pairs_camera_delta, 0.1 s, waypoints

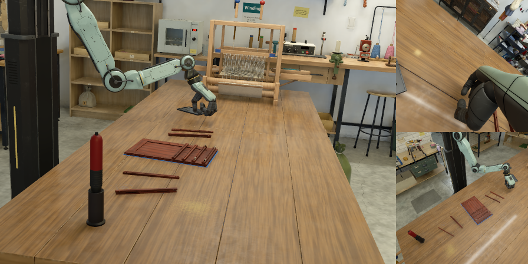R 20 -77 2197, -21 93 29, 96 26 -13, 3, tips 22 41 128, 24 73 131, 8 52 90, -13 48 80. Base. Camera 566, 7 -96 -28

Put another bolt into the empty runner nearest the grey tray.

position x=+0 y=-8 z=+23 rotation rx=+1.7 ry=-0.4 rz=+1.3 grip=-1 thumb thumb_x=+0 thumb_y=+1 thumb_z=+0 index index_x=+0 index_y=+0 index_z=+0 middle middle_x=+0 middle_y=+0 middle_z=+0 ring ring_x=+0 ring_y=+0 ring_z=+0 | base forward=+1 left=+0 turn_left=+0.0
